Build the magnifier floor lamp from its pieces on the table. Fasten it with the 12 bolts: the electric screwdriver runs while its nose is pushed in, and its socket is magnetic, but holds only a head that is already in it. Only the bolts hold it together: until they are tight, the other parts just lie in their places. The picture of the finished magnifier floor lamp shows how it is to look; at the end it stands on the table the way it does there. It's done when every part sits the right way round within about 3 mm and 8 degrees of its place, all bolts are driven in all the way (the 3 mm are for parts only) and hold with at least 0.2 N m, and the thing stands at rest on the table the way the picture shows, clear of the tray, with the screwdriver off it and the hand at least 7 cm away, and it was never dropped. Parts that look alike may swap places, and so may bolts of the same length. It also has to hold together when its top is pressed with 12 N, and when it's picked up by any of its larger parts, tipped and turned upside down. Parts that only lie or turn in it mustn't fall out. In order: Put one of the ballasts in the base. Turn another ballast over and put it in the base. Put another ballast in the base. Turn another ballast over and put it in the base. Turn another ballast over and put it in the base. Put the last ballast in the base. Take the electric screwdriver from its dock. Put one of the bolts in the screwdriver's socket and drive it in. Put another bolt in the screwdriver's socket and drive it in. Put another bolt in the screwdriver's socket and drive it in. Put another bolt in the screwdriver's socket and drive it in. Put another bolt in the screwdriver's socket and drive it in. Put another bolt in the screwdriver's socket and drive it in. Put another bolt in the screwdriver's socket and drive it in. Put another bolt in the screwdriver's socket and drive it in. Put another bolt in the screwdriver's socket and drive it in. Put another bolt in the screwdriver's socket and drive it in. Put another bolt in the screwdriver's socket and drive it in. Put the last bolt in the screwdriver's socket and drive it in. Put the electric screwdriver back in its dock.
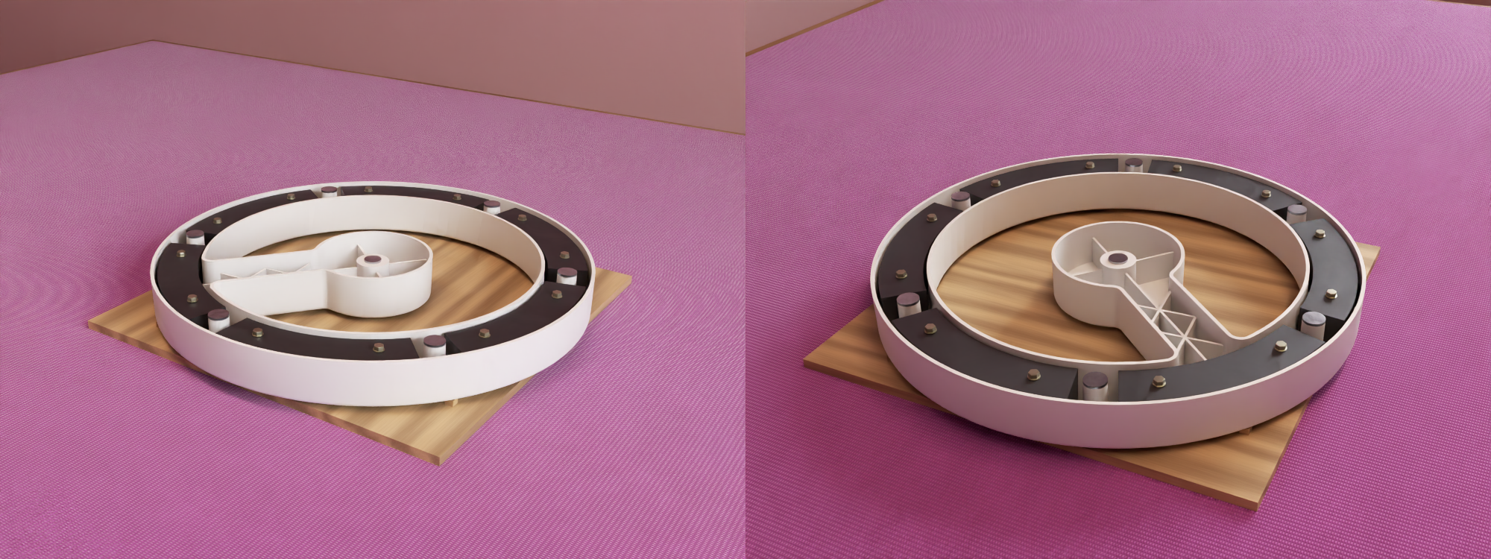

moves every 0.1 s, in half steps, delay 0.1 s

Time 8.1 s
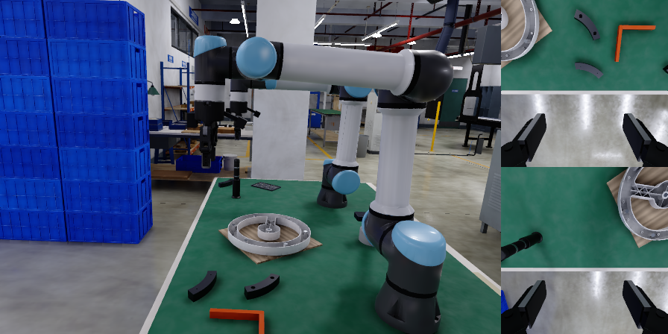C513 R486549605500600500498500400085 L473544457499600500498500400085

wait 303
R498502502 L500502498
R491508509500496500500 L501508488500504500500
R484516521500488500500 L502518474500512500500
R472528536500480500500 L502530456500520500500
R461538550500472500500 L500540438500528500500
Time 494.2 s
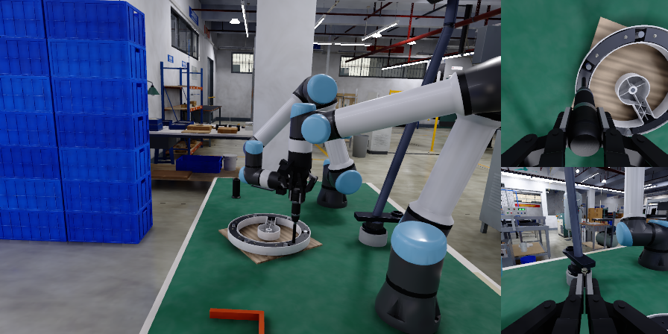C513 R559589566586500448448499414002 L539583507500600502425498566029

hold
hold
hold
hold
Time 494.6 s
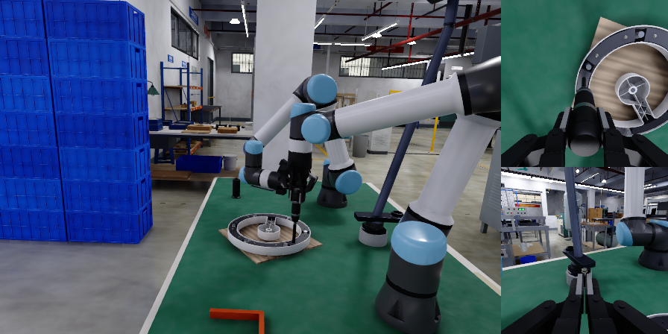C513 R559589566586500448448499414002 L539583507500600502425498566029

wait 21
L502504500
R500500500500500500507 L502496502
L502484504
L503468510
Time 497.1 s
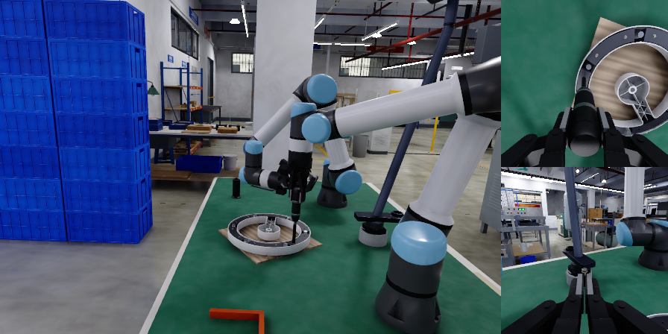C513 R559589566586500448448499414002 L540582507499600502425498566029

L506450521
L512440537500500500500
L523440558
L529438573
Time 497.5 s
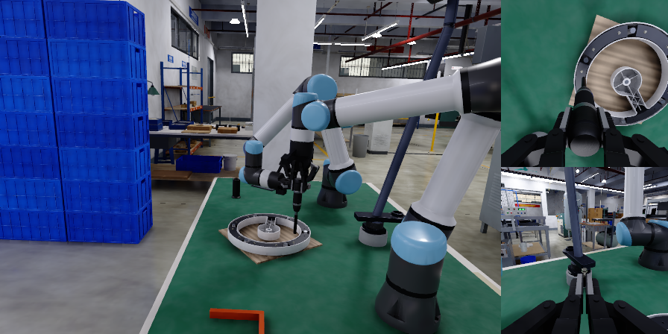C513 R559589566586500448448499414002 L542571513499600502425498566029

L532438581
L530438583500500500500
L528440585
L530440587
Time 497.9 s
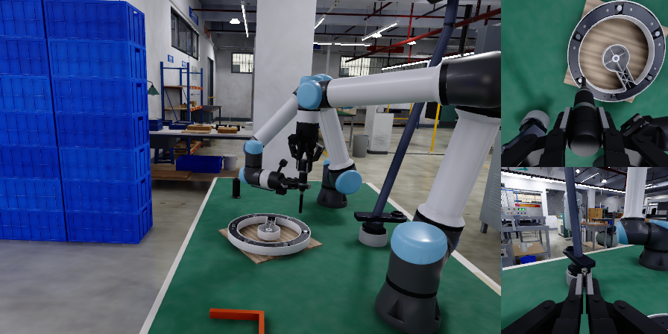C513 R559589566586500448448499414002 L549558531498600502424498566029

L532444587500500498500
L530446587
L526448587
L522452581
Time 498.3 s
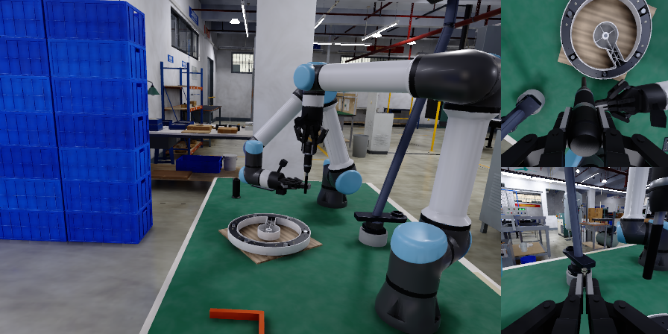C513 R559589566586500448448499414002 L555546549499600501424498566029

L519466572
L517484556
L513502533
L506510517
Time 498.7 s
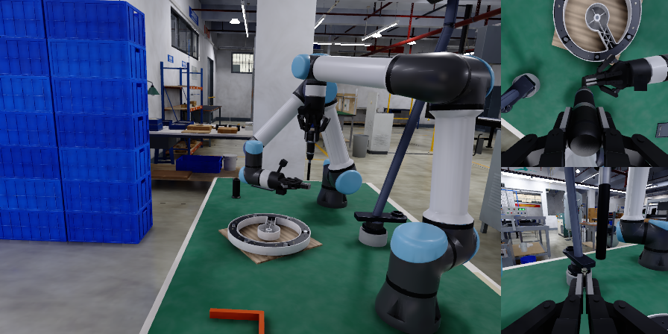C513 R559589566586500448448499414002 L560540563499600501424499566029

L503512506
hold
L500500500
hold
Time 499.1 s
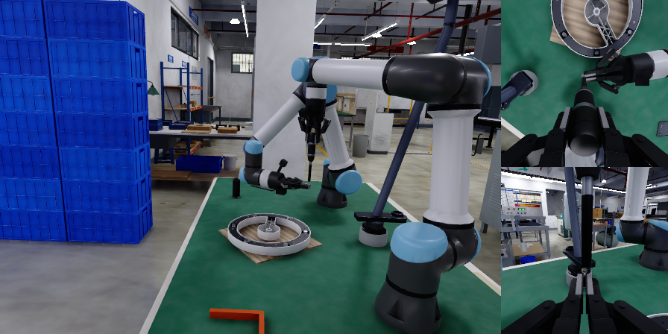C513 R559589566586500448448499414002 L560542565499600502424499566029

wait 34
L500500500
L502500500
L504502500
L504504500
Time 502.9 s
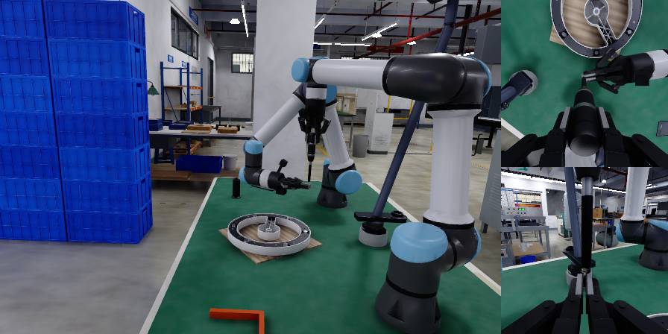C513 R559589566586500448448499414002 L561543565499600502424498566029

L504504500
L502506498
L500508498
L500510500
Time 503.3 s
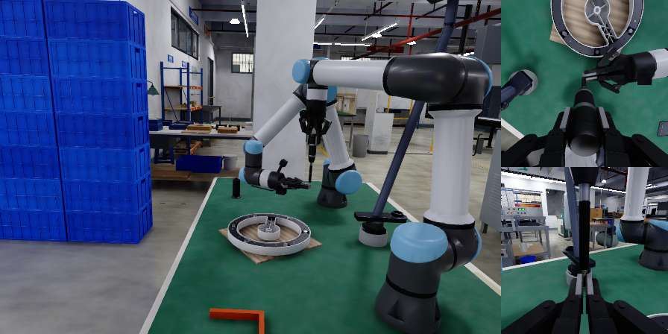C513 R559589566586500448448499414003 L561544565499600502424498566029

R500498500 L500510500
L500510500
R500498500500500498500 L500512500
hold
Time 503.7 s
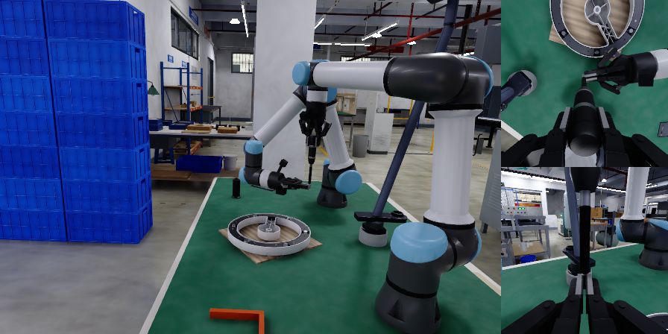C513 R559590566586501448448499414002 L561545565499600502424498565029

R500496500
L500504500
L500500500
L500498500
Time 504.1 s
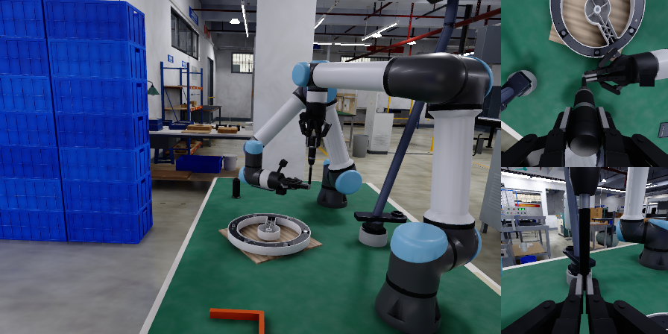C513 R559590566586500448448500414002 L561546565499600502424498565029

L500498500
L500498500
hold
hold
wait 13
